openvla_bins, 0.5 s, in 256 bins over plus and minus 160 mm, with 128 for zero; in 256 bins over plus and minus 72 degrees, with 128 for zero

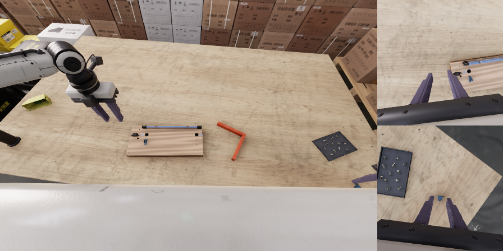R 614 217 518, 19 45 87, 35 80 -49, 38. L -294 -30 579, 0 51 86, 100 0 0, 44. Base. Camera 588, 0 -52 -85

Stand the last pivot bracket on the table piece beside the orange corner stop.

128 135 140 128 128 127 75 128 128 128 128 128 128 87 128 128 128
